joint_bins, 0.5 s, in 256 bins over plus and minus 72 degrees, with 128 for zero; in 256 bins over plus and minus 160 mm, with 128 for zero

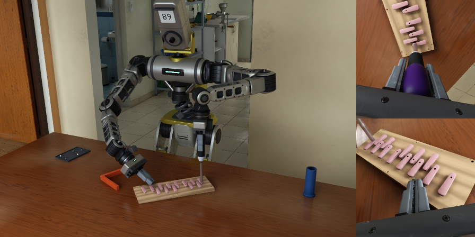R joints 57 7 -78 48 -62 45 -78, 523 99 30, 3 82 -57, 100 -3 0, 2. L joints 98 62 -101 107 -87 85 -30, 424 283 181, 0 0 -100, -97 -26 0, 34. Torso joints 401. Base. Camera 1817 891 829, -84 -43 -33, -45 89 -2

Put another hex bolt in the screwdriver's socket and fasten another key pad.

128 128 128 128 128 128 128 10 129 128 129 128 129 129 128 56 128 128 128 128
